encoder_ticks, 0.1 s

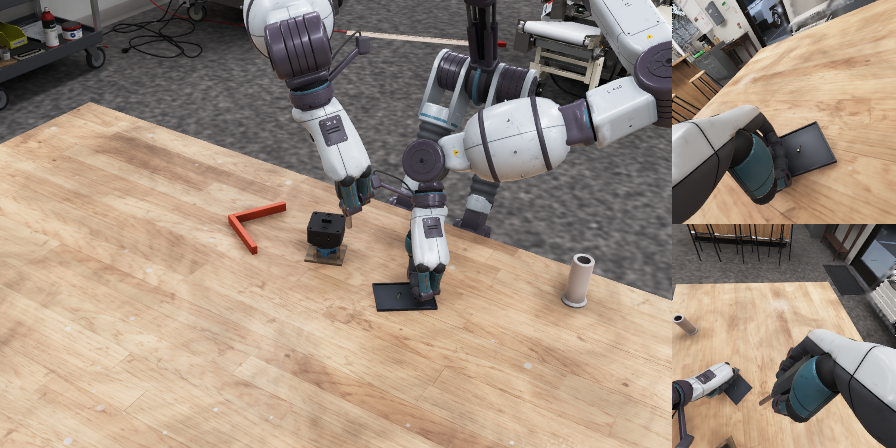R joints 111 -2 -83 38 98 -82 -10, 856 152 1055, -40 -18 -90, 52 76 -38, 26, tips 22 33 153, 33 79 155, 9 79 154. L joints 95 45 -105 106 35 -81 122, 690 221 762, 1 -7 -100, -71 -70 4, 0, tips 25 -50 132, 28 -67 134, 9 -54 83. Torso joints 481. Base. Camera 1772 676 1699, -71 -42 -56, -52 85 3
3311,2031,1105,2482,3161,1118,1933,26,22,33,153,33,79,155,9,79,154,3128,2565,856,3257,2449,1127,3432,0,25,-50,132,28,-67,134,9,-54,83,481,0,0,2048

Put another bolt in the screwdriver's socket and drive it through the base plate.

3312,2032,1105,2484,3161,1118,1934,10,25,66,142,30,60,148,8,64,148,3129,2566,856,3259,2449,1126,3431,0,25,-53,131,28,-66,134,9,-55,80,481,0,0,2048
